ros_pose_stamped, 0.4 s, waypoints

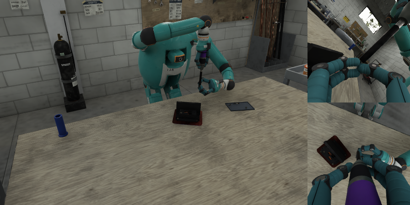R 441 -2 270, -4 2 -100, -37 93 3, 21, tips 0 -20 145, 12 16 146, -12 20 145. L 438 -5 133, -4 -99 13, -72 12 68, 0, tips 0 6 129, 12 -6 130, -12 -4 130. Base. Camera 1411 -722 664, -81 35 -47, 41 91 -3
right_pose: {position: {x: 0.4414, y: -0.0023, z: 0.2700}, orientation: {x: 0.190, y: -0.981, z: -0.013, w: 0.016}}
right_gripper: {position: 0.0205}
right_thumb: {thumb_x: 0.0000, thumb_y: -0.0197, thumb_z: 0.1449}
right_index: {index_x: 0.0115, index_y: 0.0160, index_z: 0.1456}
right_middle: {middle_x: -0.0115, middle_y: 0.0199, middle_z: 0.1453}
left_pose: {position: {x: 0.4380, y: -0.0051, z: 0.1334}, orientation: {x: 0.599, y: -0.273, z: 0.286, w: 0.697}}
left_gripper: {position: 0.0000}
left_thumb: {thumb_x: 0.0000, thumb_y: 0.0057, thumb_z: 0.1291}
left_index: {index_x: 0.0115, index_y: -0.0060, index_z: 0.1302}
left_middle: {middle_x: -0.0115, middle_y: -0.0044, middle_z: 0.1295}
base: {forward: 0.0000, left: 0.0000, turn_left: 0.000}

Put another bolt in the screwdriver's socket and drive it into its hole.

right_pose: {position: {x: 0.4407, y: -0.0020, z: 0.2711}, orientation: {x: 0.385, y: -0.923, z: -0.008, w: 0.022}}
right_gripper: {position: 0.0064}
right_thumb: {thumb_x: 0.0000, thumb_y: 0.0079, thumb_z: 0.1316}
right_index: {index_x: 0.0115, index_y: -0.0040, index_z: 0.1357}
right_middle: {middle_x: -0.0115, middle_y: -0.0063, middle_z: 0.1322}
left_pose: {position: {x: 0.4380, y: -0.0048, z: 0.1332}, orientation: {x: 0.600, y: -0.274, z: 0.286, w: 0.695}}
left_thumb: {thumb_x: 0.0000, thumb_y: 0.0045, thumb_z: 0.1285}
left_index: {index_x: 0.0115, index_y: -0.0039, index_z: 0.1286}
left_middle: {middle_x: -0.0115, middle_y: -0.0041, middle_z: 0.1288}
base: {forward: -0.0001, left: -0.0003, turn_left: 0.000}
